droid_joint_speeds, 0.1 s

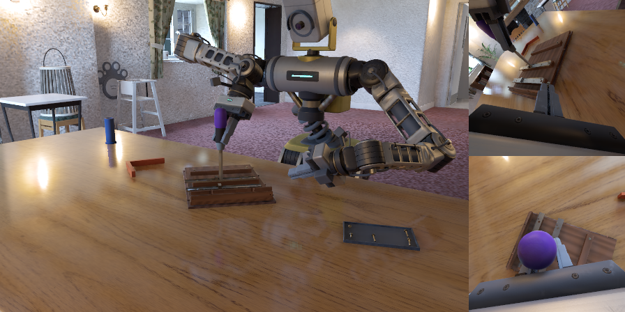R joints 109 21 -106 109 73 -81 102, 475 -52 911, 51 -10 -85, -19 -98 0, 29. L joints 25 46 -23 95 114 -77 55, 427 156 837, -1 -92 -39, -61 32 -73, 2. Torso joints 311. Base. Camera 1312 636 1151, -77 -59 -26, -61 79 0

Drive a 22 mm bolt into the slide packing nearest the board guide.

[0.00, 0.00, 0.00, 0.00, 0.00, 0.00, 0.00, 1.00, -0.22, -0.09, -0.04, 0.11, 0.35, 0.33, 1.11, 1.00, 0.000, 0.000, 0.000, 0.00]
